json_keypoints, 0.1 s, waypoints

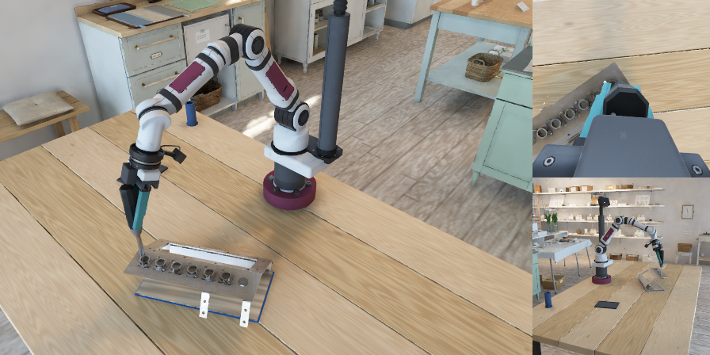R 527 -12 227, 35 -6 -94, -19 -98 -1, 28. Camera 838 678 850, -59 -55 -59, -68 73 0
{"arm": {"points": [485.1, -4.5, 339.5, 531.2, 11.7, 227.3, 522.2, -35.4, 227.0]}}

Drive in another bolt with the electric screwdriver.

{"arm": {"points": [484.0, -4.2, 336.2, 528.4, -1.8, 224.3, 524.6, -21.5, 224.1]}}
